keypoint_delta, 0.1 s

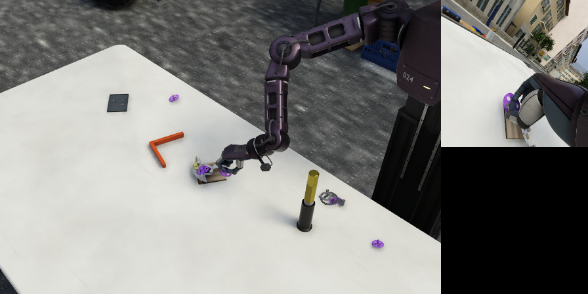R 20 1060 1076, -32 95 2, -93 -32 17, 0, tips 15 31 91, 15 46 92, 6 36 59, -9 34 52, -18 34 48. Base. Camera 1164, 0 66 75, 100 -1 0

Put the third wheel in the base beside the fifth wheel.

R500469499500499499500499499t500501500i500499499m500500500r500500500l500500500 B500500500
